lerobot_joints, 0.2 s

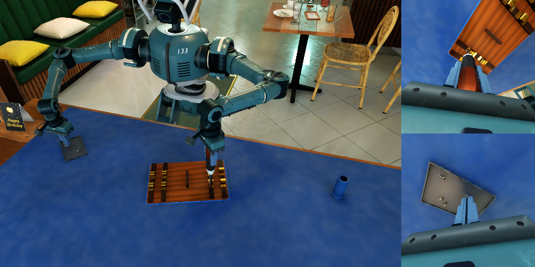R joints 83 65 -97 89 -90 80 25, 458 -395 789, -7 2 -100, -1 -100 -2, 2. L joints 96 53 -90 91 -86 95 -7, 497 297 924, 0 0 -100, -71 -70 0, 30. Torso joints 309. Base. Camera 1201 518 1663, -72 -26 -64, -32 95 -3
{"right_j1.pos": 83.5, "right_j2.pos": 65.0, "right_j3.pos": -97.1, "right_j4.pos": 89.0, "right_j5.pos": -89.9, "right_j6.pos": 80.2, "right_j7.pos": 24.6, "right_grip.pos": 1, "left_j1.pos": 96.2, "left_j2.pos": 53.4, "left_j3.pos": -90.1, "left_j4.pos": 91.2, "left_j5.pos": -86.3, "left_j6.pos": 94.9, "left_j7.pos": -7.1, "left_grip.pos": 28, "t1.pos": 309.4, "forward.pos": 0.0, "left.pos": 0.0, "turn_left.pos": 0.0}

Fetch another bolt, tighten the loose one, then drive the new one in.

{"right_j1.pos": 83.1, "right_j2.pos": 65.3, "right_j3.pos": -94.7, "right_j4.pos": 90.4, "right_j5.pos": -85.5, "right_j6.pos": 78.8, "right_j7.pos": 18.0, "right_grip.pos": 0, "left_j1.pos": 95.7, "left_j2.pos": 53.5, "left_j3.pos": -90.3, "left_j4.pos": 91.2, "left_j5.pos": -86.5, "left_j6.pos": 94.3, "left_j7.pos": -7.2, "left_grip.pos": 0, "t1.pos": 309.1, "forward.pos": 0.1, "left.pos": 0.0, "turn_left.pos": 0.0}
